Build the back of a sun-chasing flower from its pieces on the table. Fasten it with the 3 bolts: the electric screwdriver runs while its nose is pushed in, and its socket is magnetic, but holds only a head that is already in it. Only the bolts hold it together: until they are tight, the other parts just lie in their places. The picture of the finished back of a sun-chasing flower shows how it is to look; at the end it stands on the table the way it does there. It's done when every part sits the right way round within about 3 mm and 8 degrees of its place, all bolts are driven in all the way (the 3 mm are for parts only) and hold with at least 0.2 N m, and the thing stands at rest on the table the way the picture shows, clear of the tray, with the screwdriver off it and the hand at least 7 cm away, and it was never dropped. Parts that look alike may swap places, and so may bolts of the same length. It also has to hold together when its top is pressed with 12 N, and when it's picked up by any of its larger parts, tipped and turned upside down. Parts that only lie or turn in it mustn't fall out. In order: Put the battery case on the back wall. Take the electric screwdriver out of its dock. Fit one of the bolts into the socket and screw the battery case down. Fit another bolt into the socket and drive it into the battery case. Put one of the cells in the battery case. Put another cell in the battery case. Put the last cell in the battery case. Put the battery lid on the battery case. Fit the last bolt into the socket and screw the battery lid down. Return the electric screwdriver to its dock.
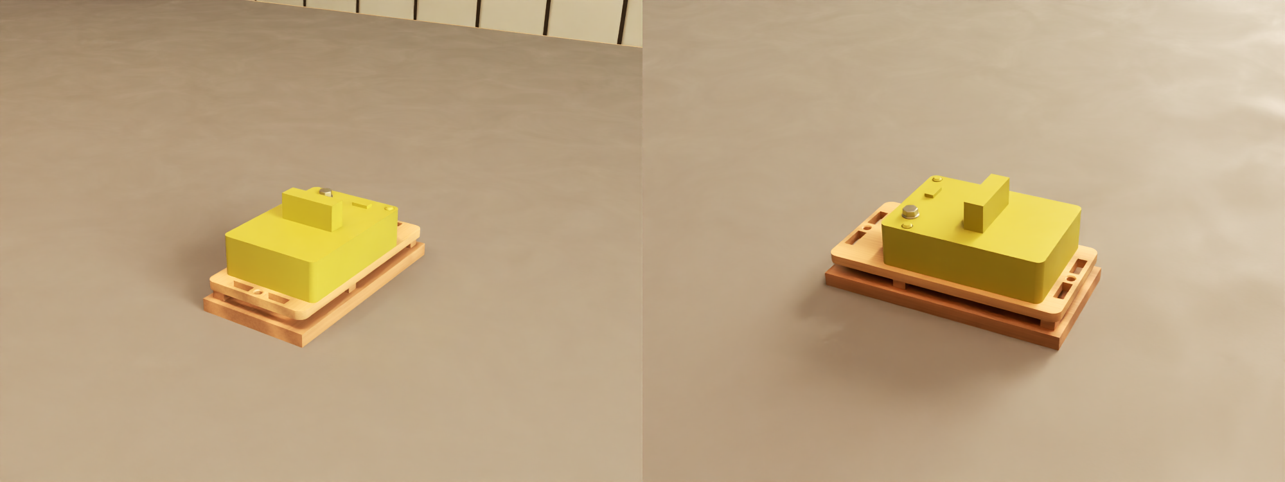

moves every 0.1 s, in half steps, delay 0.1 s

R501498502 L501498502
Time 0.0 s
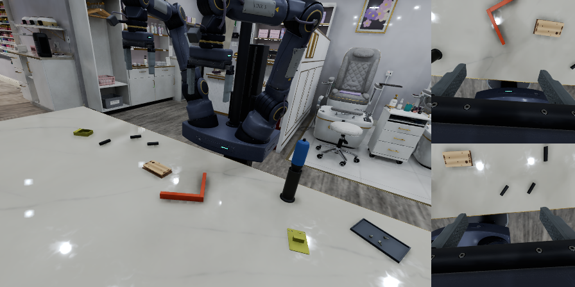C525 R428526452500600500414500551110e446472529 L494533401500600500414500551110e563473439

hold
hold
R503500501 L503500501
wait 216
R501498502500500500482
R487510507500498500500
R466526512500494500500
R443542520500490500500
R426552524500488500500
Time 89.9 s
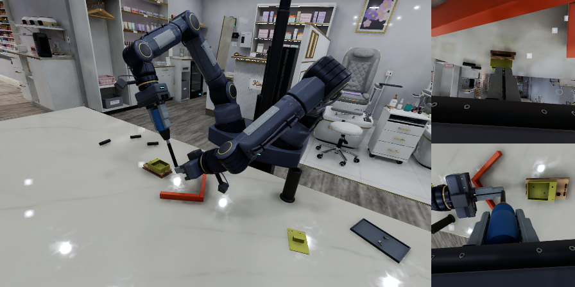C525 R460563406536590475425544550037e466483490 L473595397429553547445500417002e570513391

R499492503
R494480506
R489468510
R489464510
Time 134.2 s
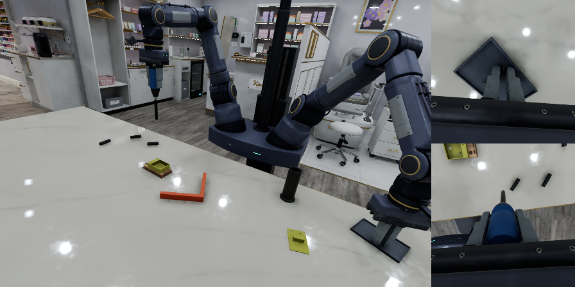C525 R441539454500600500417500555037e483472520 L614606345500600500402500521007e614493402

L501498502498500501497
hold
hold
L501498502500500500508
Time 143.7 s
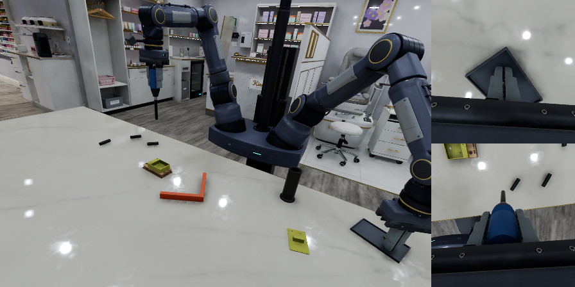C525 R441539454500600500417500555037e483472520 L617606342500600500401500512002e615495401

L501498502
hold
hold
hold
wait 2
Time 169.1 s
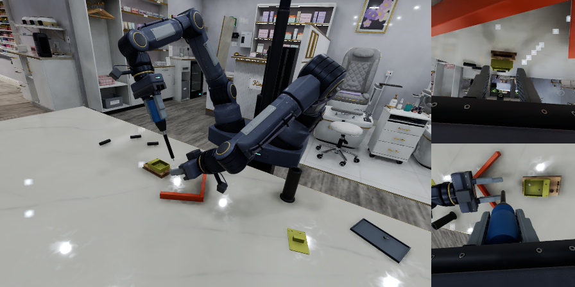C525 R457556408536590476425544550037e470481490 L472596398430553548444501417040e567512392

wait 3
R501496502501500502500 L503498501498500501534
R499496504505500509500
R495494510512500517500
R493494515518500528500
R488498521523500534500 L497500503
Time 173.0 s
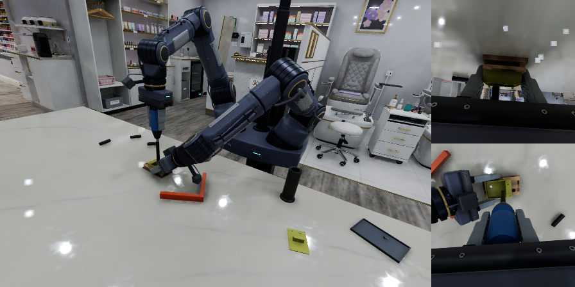C525 R452566414500600500417500556037e478479483 L453604411436563544443499418051e548516402

hold
hold
hold
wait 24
R506498498
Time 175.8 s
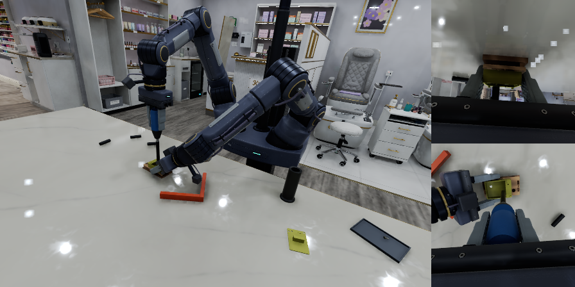C525 R452566414500600500417500556037e478479483 L453604411436563544443499418051e548516402

R508502497
R506504498
R503504501
R501504502
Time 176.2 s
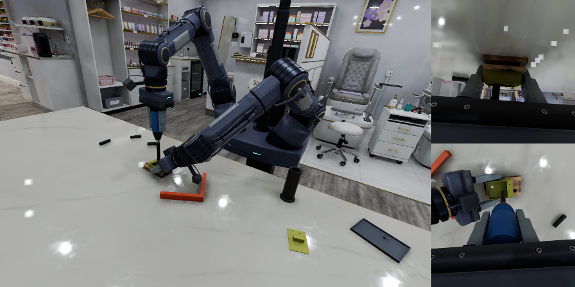C525 R453567413500600500417500556037e478479483 L453604411436563544443499418051e548516402

R503506501
R503506501
R503504501
R501502502
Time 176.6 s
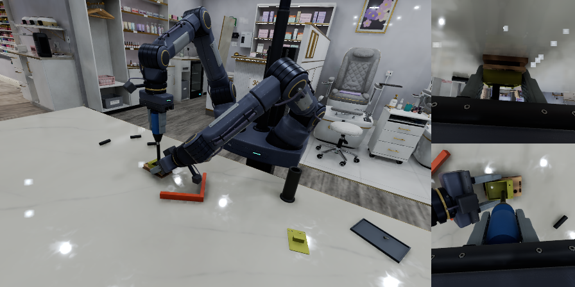C525 R453568413500600500417500556037e477480482 L453604411436563544443499418051e548516402

R503496501
hold
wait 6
R501500502
R501506502
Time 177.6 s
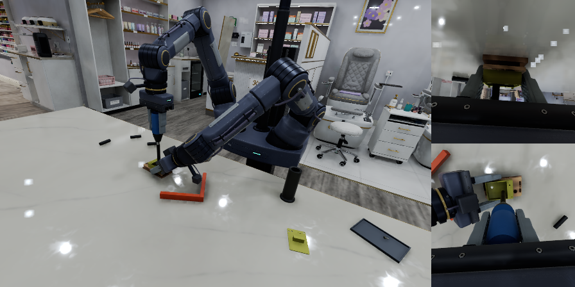C525 R453568413500600500417500556037e478480482 L453604411436563544443499418051e548516402

R501512502
R503512501
hold
R503508501
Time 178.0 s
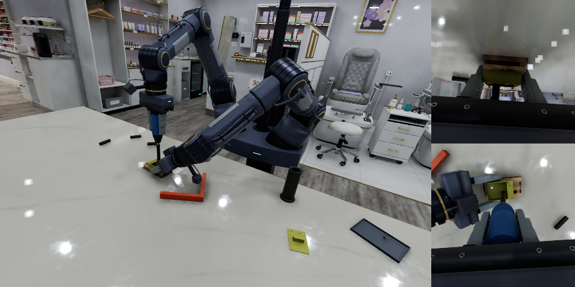C525 R453569413500600500417500556037e477480482 L453604411436563544443500418051e548516402

hold
R501510502
hold
hold
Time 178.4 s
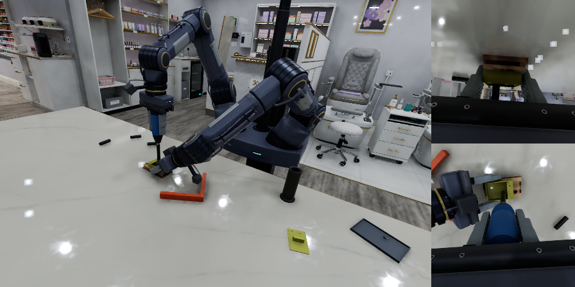C525 R453570413500600500417500556037e477480482 L453604411436563544443500418051e548516402

hold
hold
hold
hold
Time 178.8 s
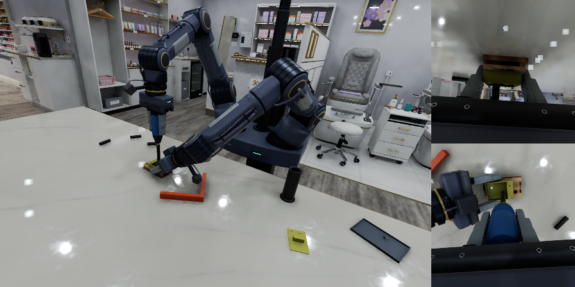C525 R453570413500600500417500556037e477480481 L453604411436563544443500418051e548516402

R501510502
hold
hold
hold
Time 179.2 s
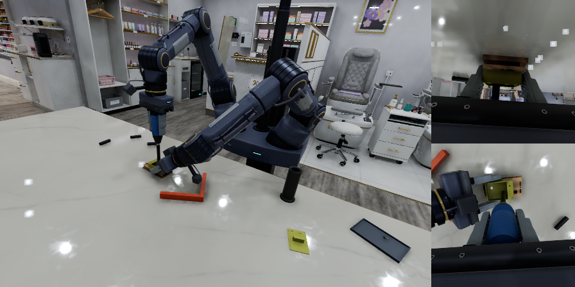C525 R453570413500600500417500556037e477480481 L453604411436563544443500418051e548516402

R503510501
hold
hold
hold
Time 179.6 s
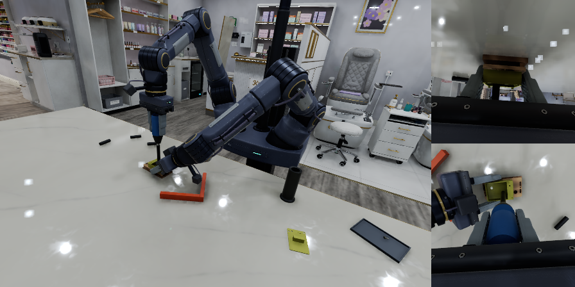C525 R453570413500600500417500556037e477480481 L453604411436563544443500418051e548516402

R501510502
hold
hold
hold
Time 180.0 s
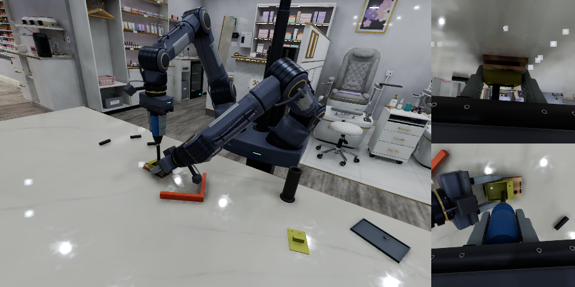C525 R453570413500600500417500556037e477480481 L453604411436563544443500418051e548516402

hold
R501510502
hold
hold
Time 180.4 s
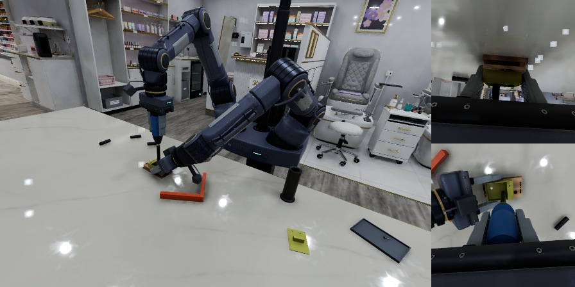C525 R453570413500600500417500556037e477480481 L453604411436563544443500418051e548516402

hold
R503510501
hold
hold
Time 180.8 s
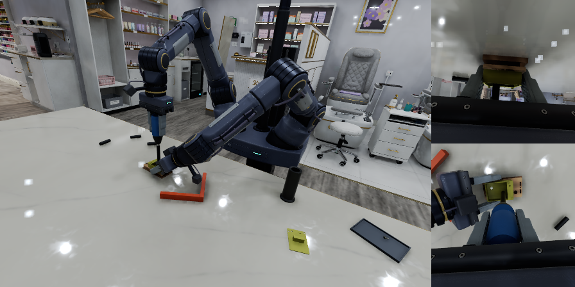C525 R453570413500600500417500556037e477480481 L453604411436563544443500418051e548516402

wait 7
R501506502 L503500501
R501498502 L503504501
R501490502 L503506501
R503484501
R503480501
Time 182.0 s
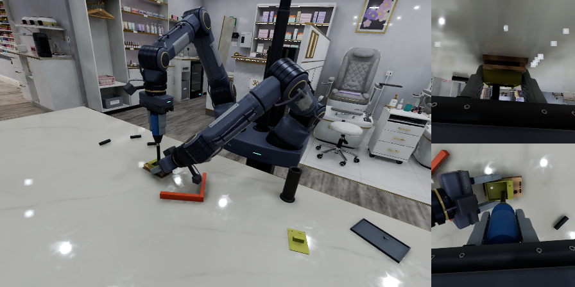C525 R453569413500600500417500556037e477480482 L453604411436563544443500418051e548516401

R503472501
R503466501 L503504501
R503454501 L503500501498500501524
R503444501 L503498501
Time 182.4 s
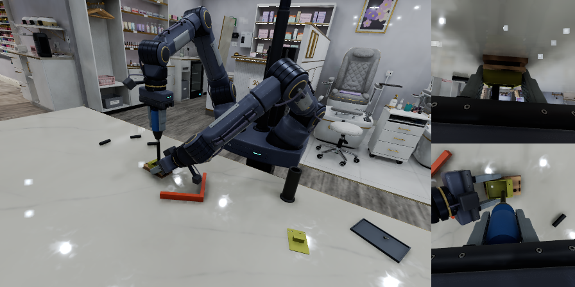C525 R453565413500600500417500556037e478479483 L453604411436563544443500418051e548516401

R503444501
R503462501
R503480501
hold
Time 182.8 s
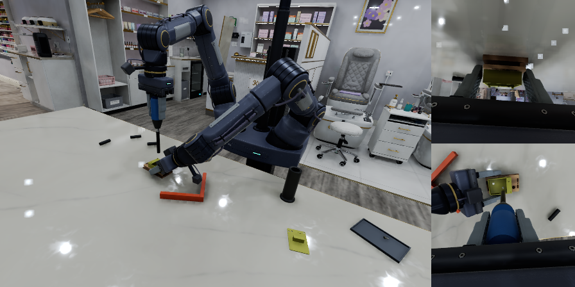C525 R453556414500600500417500556037e479478486 L453604411436563544443499418069e548516401

hold
hold
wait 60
L500488500
L500468500
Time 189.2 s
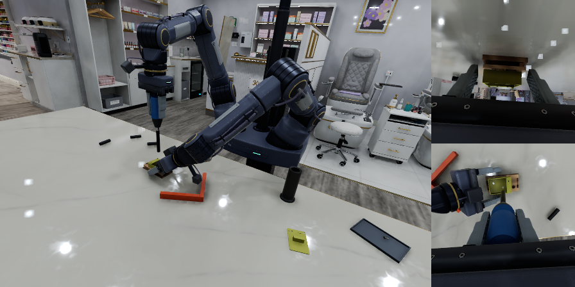C525 R453555414500600500417500556037e479478486 L453604411436563544443499418075e548516401

L501442502500500500500
L503420503
L503418503
L503432501
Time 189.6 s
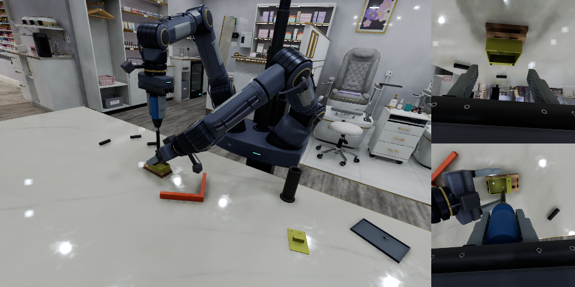C525 R453555414500600500417500556037e479478486 L453592411436563543443499418075e550509404

L503454501
L502478499
hold
hold
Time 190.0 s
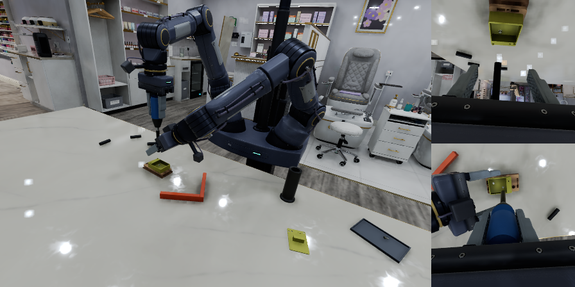C525 R453555414500600500417500556037e479478486 L453584411436563543443499418075e553503407

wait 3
B500496500
B500486500
B500471500
B500457500
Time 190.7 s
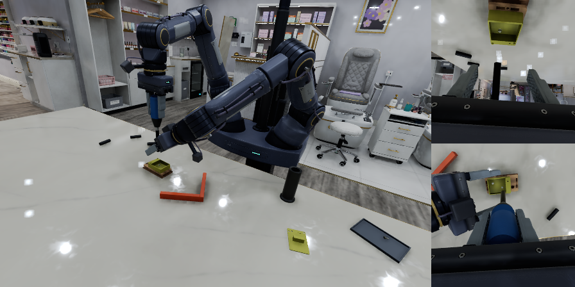C525 R452555414499600500417499556037e477478487 L452584412436563544443499418075e551503408

B500445500
B500439499
B500436499
B500437500
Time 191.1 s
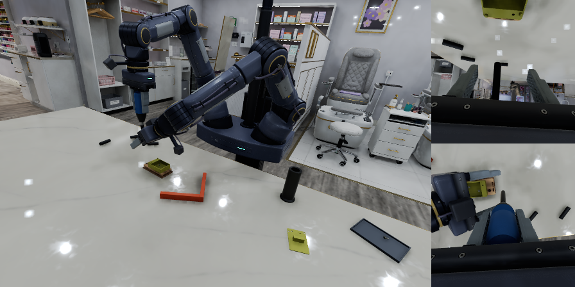C525 R434555425500600500417500556037e460478497 L434584422436563544443499418075e533503419

B500442500
B500450500
B500463499
B500476500
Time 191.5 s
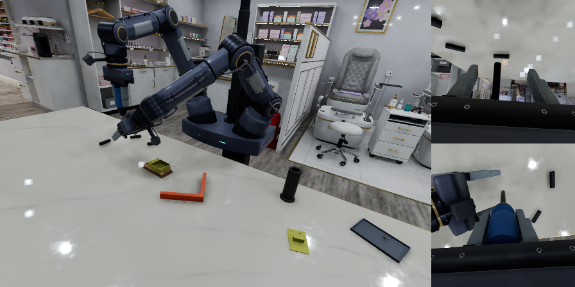C525 R413555438500600500417500556037e439478509 L413584435436563544443499418075e513503431

hold
hold
hold
hold
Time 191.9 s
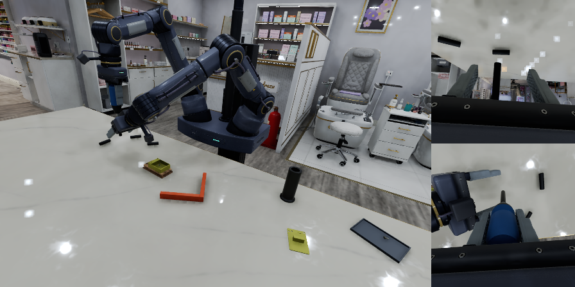C525 R408555440500600500417500556037e434478512 L408584438436563544443499418075e508503434

hold
hold
hold
hold
hold
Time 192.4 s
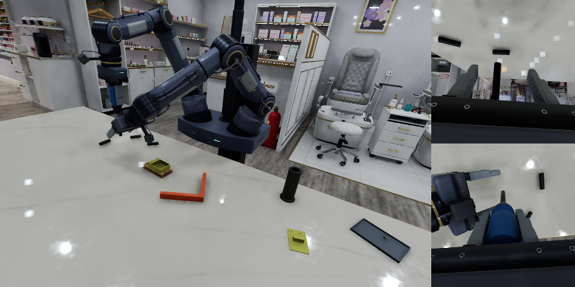C525 R408555440500600500417500556037e434478512 L408584438436563544443499418075e507503434

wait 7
R501496504 L503498501498500501460
R497490520 L511502507492504496460
R491480541 L520504516481508490460
R483470565 L531508529471514483500
R477464585 L542508534462520477460
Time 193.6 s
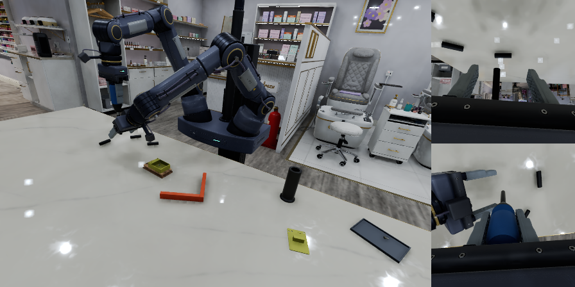C525 R407554444500600500417500556037e434477516 L410585439439567542441496419066e507501437

R473460598 L549510538458526472460
R473458598 L551510537458528470463
R472458597 L552512539457530468500
R474460594 L552510539460530465500
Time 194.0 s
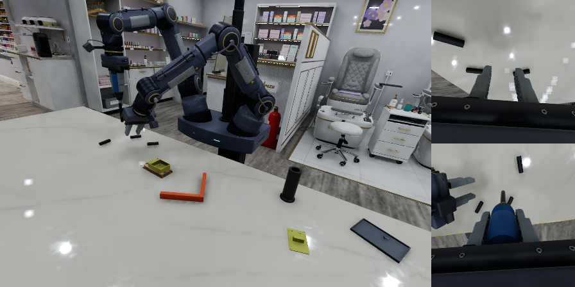C525 R402546463500600500417500556037e435473532 L419587446459586529427487433035e504492452

R479466579 L554510538464532464500
R484472563 L554512538466532463500
R493482534 L547524532472528468500
L537536527477524472500
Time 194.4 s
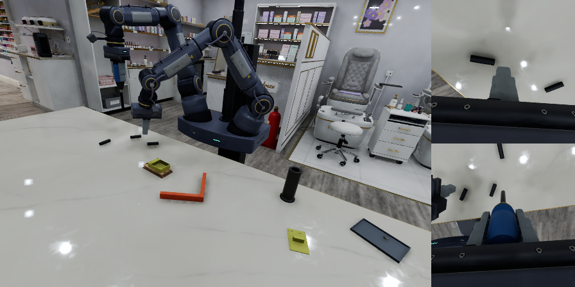C525 R397540479500600500417500556037e438472545 L430590454486598510411492454000e499488470

L524544515487514481500
L511540507
L504524501
hold
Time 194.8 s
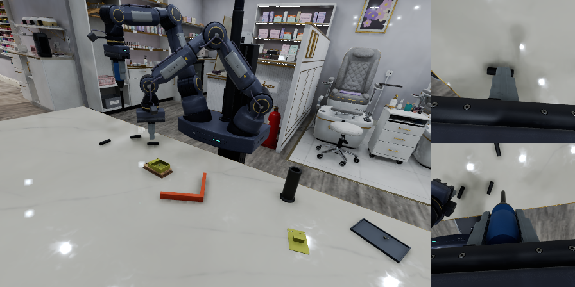C525 R396539481500600500417500556037e438472546 L434598458500600500406500465000e494491477

hold
hold
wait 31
L503500501
L501502504500502500500
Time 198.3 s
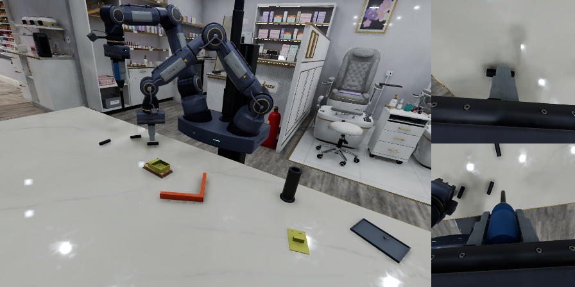C525 R396539481500600500417500556037e438472546 L434599458500600501407500464000e493492477

L501504508
L500504511
L502506512498502501500
L501506510
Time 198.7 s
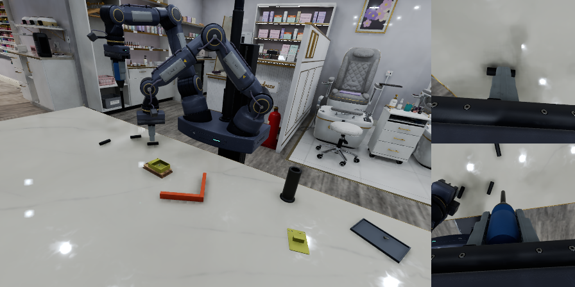C525 R396539481500600500417500556037e438472546 L434600459500600501406500465000e493492477

L501506510501502502500
L501506508
L502508506500502500500
L501508504
